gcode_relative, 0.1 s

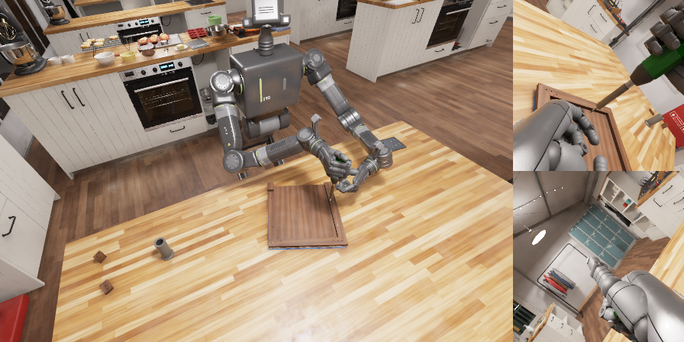R 618 14 315, 78 63 2, 63 -78 5, 0, tips 66 95 80, 22 42 73, 5 41 73, -11 38 71, -29 43 75. L 512 25 143, -54 -82 -19, -84 51 19, 5, tips 17 -33 106, 18 -62 108, 7 -43 74, -10 -40 66, -21 -39 59. Base. Camera 1011 -471 850, -68 25 -69, 41 91 -7

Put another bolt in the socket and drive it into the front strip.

T1 G91 G1 X16.5 Y-6.7 Z-10.2 A-0.2 B0.2 C-0.3 S0.0
T2 G91 G1 X3.9 Y-0.2 Z-4.3 A3.9 B-0.3 C-0.8 S4.7
